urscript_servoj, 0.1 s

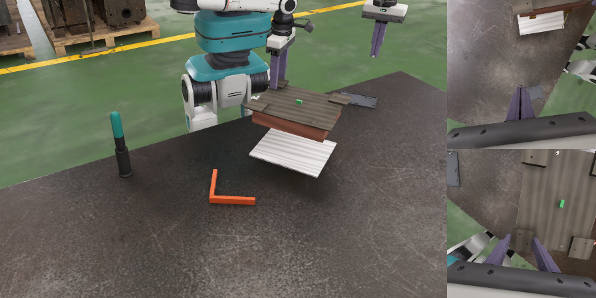R joints 97 7 -99 100 -84 81 51, 367 37 201, 0 0 -100, 65 -76 0, 58. L joints 66 73 -53 110 -92 106 -15, 399 390 263, 0 1 -100, -76 -65 -1, 2. Torso joints 407. Base. Camera 1434 -548 802, -76 28 -59, 34 94 0
servoj([1.6886, 0.1243, -1.7249, 1.7455, -1.4742, 1.4122, 0.8927]) # right
rq_move(139) # right
servoj([1.1573, 1.2776, -0.9217, 1.9202, -1.6053, 1.8528, -0.2689]) # left
rq_move(252) # left
set_torso([0.407])
set_base([0.000, 0.000, 0.0000])

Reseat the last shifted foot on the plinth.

servoj([1.6815, 0.1186, -1.7309, 1.7359, -1.4819, 1.4065, 0.8892]) # right
rq_move(159) # right
rq_move(255) # left
set_base([0.000, 0.000, 0.0004])
